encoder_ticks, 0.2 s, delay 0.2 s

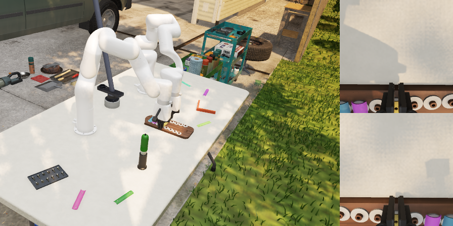R joints 34 12 4 137 -2 31 127, 401 -68 41, 0 0 -100, -100 -4 0, 5. L joints 47 12 -9 137 3 31 128, 397 67 42, 0 1 -100, 100 4 0, 6. Camera 1058 -1475 1010, -35 80 -49, 88 46 12
2432,2187,2091,3607,2026,2401,3488,5,2583,2184,1950,3611,2083,2402,3505,6

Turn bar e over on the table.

2423,2159,2091,3614,2035,2421,3472,16,2580,2155,1945,3620,2076,2419,3503,16
